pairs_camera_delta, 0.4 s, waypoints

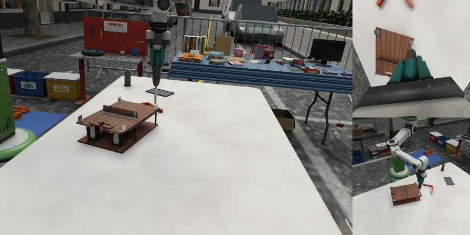R -77 -221 1172, -7 93 36, 99 3 11, 32. Base. Camera 1266, 7 -93 -36

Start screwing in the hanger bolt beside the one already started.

position x=+0 y=-1 z=+0 grip=-32
